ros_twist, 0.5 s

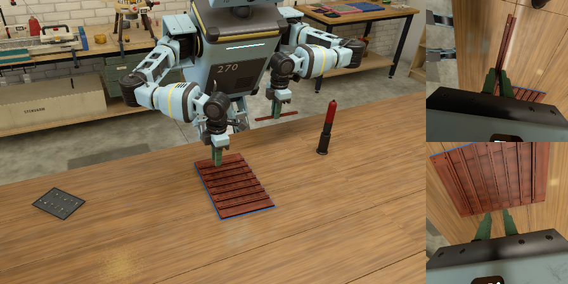R 531 -269 882, 0 1 -100, 100 -3 0, 25. L 398 32 926, -1 0 -100, 100 -3 -1, 11. Base. Camera 1401 -626 1604, -76 30 -57, 36 93 1

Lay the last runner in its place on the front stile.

right_twist: {linear: {x: 0.000, y: 0.000, z: 0.000}, angular: {x: 0.00, y: 0.00, z: 0.00}}
right_gripper: {position: 0.025}
left_twist: {linear: {x: -0.001, y: -0.001, z: -0.062}, angular: {x: 0.00, y: 0.01, z: -0.04}}
left_gripper: {position: 0.000}
cmd_vel: {linear: {x: 0.000, y: 0.000}, angular: {z: 0.000}}
